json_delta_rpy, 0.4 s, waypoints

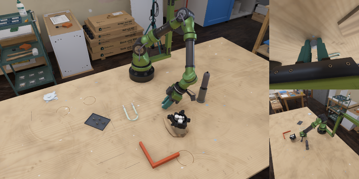R 329 -22 18, -24 -44 -86, 87 -50 2, 20. Camera 960 -464 783, -70 30 -65, 42 90 -4

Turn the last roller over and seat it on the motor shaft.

{"arm": {"position": {"x": -1.6, "y": -0.2, "z": 4.4}, "rotation": {"roll": 3.3, "pitch": -1.8, "yaw": 0.0}, "grip": 0.10}}
